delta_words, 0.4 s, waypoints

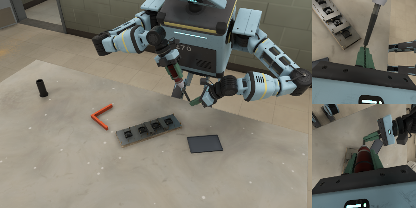R 93 680 1023, 45 87 -21, 71 -49 -51, 36. L 176 812 987, -66 70 29, 40 0 92, 2. Base. Camera 921, 0 64 77, 100 0 0

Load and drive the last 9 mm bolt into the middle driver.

R up 1 tipaway 0 close 10 L left 4 up 7 away 2 close 2 B500500500
